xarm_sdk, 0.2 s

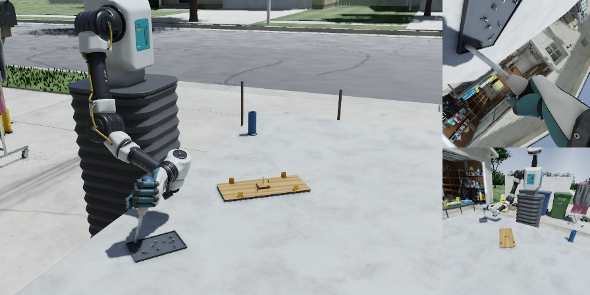R 329 -532 162, -62 -78 10, 74 -62 -26, 0, tips 36 62 103, 20 35 71, 5 34 70, -9 31 65, -21 30 64. Base. Camera 995 -1367 692, -39 85 -35, 91 41 -1
arm.set_servo_cartesian([328.9, -532.4, 161.8, -69.5, 74.0, 161.5])
arm.set_gripper_position(0)
arm.move_thumb(36.0, 62.3, 103.2)
arm.move_index(19.9, 35.4, 70.7)
arm.move_middle(5.3, 33.7, 70.3)
arm.move_ring(-9.0, 30.5, 65.3)
arm.move_little(-20.9, 29.5, 64.3)
base.move(0.0, 0.0, 0.0)

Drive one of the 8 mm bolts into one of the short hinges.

arm.set_servo_cartesian([324.0, -531.3, 162.1, -69.6, 74.0, 153.4])
arm.move_thumb(34.7, 64.9, 101.9)
arm.move_index(21.5, 45.3, 54.7)
arm.move_middle(5.2, 44.4, 60.7)
arm.move_ring(-11.0, 43.6, 53.5)
arm.move_little(-20.6, 39.3, 45.2)
